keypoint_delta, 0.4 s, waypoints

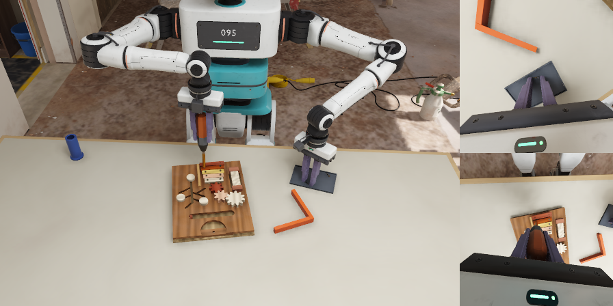R -86 800 996, 0 100 0, 97 0 -23, 33. L 270 960 962, 0 100 0, -75 0 66, 21. Base. Camera 975, 0 66 75, 100 0 0

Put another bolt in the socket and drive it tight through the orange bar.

R499500502511501497491501502 L500500500503500496496500502
